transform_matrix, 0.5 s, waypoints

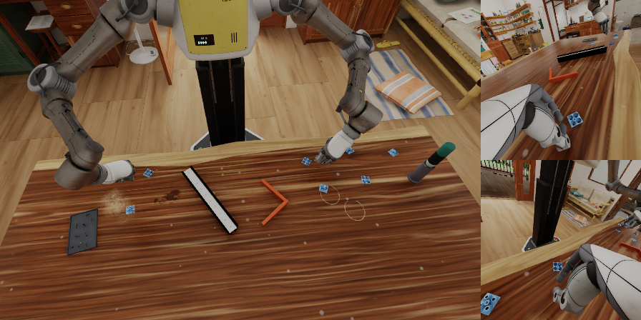R 465 -395 75, -16 -22 -96, -50 86 -12, 3, tips 17 37 130, 18 65 133, 7 47 68, -11 45 60. L 439 354 46, -24 -24 -94, -75 66 3, 0, tips 18 -40 120, 19 -62 120, 7 -47 76, -10 -44 68. Base. Camera 975 4 869, -56 4 -83, 10 99 -2
right matrix: -0.852 -0.498 -0.159 0.465 -0.461 0.859 -0.224 -0.395 0.248 -0.117 -0.962 0.075; gripper: 0.003; thumb: 0.017 0.037 0.130; index: 0.018 0.065 0.133; middle: 0.007 0.047 0.068; ring: -0.011 0.045 0.060
left matrix: -0.614 -0.750 -0.245 0.439 -0.713 0.660 -0.236 0.354 0.339 0.030 -0.940 0.046; gripper: 0.000; thumb: 0.018 -0.040 0.120; index: 0.019 -0.062 0.120; middle: 0.007 -0.047 0.076; ring: -0.010 -0.044 0.068
base: 0.000 0.000 0.000

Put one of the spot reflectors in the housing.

right matrix: -0.596 -0.781 -0.187 0.447 -0.728 0.623 -0.286 -0.342 0.340 -0.034 -0.940 0.045; gripper: 0.024; thumb: 0.015 0.020 0.126; index: 0.017 0.079 0.125; middle: 0.007 0.047 0.080; ring: -0.011 0.044 0.071
left matrix: -0.596 -0.767 -0.237 0.431 -0.719 0.641 -0.267 0.343 0.357 0.012 -0.934 0.036; gripper: 0.024; thumb: 0.015 -0.022 0.122; index: 0.017 -0.079 0.123; middle: 0.007 -0.047 0.080; ring: -0.010 -0.043 0.071
